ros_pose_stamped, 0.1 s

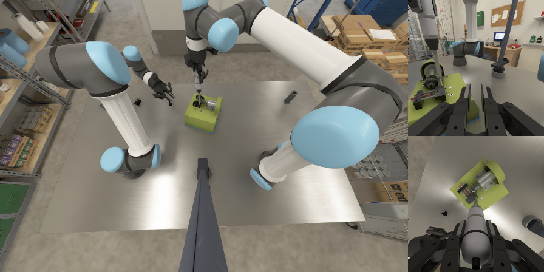R 411 7 352, 0 0 -100, -87 -50 0, 34. L 419 179 202, -71 -70 -8, -71 71 0, 17. Camera -102 -2 840, 39 -1 -92, -3 -100 0
right_pose: {position: {x: 0.4107, y: 0.0071, z: 0.3524}, orientation: {x: 0.866, y: -0.499, z: -0.001, w: 0.000}}
right_gripper: {position: 0.0344}
left_pose: {position: {x: 0.4195, y: 0.1794, z: 0.2023}, orientation: {x: 0.281, y: -0.679, z: 0.258, w: 0.627}}
left_gripper: {position: 0.0170}

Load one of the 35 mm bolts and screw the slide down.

right_pose: {position: {x: 0.4100, y: 0.0071, z: 0.3498}, orientation: {x: 0.866, y: -0.499, z: -0.001, w: 0.000}}
right_gripper: {position: 0.0246}
left_pose: {position: {x: 0.4196, y: 0.1794, z: 0.2023}, orientation: {x: 0.281, y: -0.679, z: 0.258, w: 0.627}}
